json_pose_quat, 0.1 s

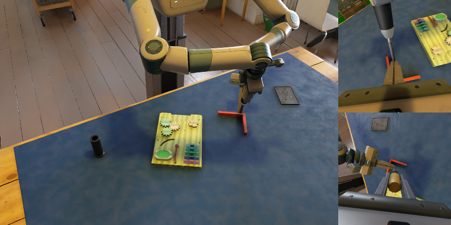R 597 6 1005, -26 24 -94, 85 -41 -34, 34. L 542 54 852, 45 -37 -81, -64 -77 -1, 2. Base. Camera 1206 -673 1736, -64 34 -69, 47 88 0
{"right": {"position": [0.597, 0.006, 1.005], "rotation": [0.172, -0.837, -0.517, 0.051], "gripper": 0.034}, "left": {"position": [0.542, 0.054, 0.852], "rotation": [0.100, 0.894, -0.328, 0.289], "gripper": 0.002}, "base": [0.000, 0.000, 0.000]}

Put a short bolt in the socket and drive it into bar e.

{"right": {"position": [0.596, 0.006, 1.005], "rotation": [0.166, -0.886, -0.428, 0.069], "gripper": 0.000}, "left": {"position": [0.543, 0.054, 0.854], "rotation": [0.100, 0.894, -0.328, 0.290], "gripper": 0.000}}
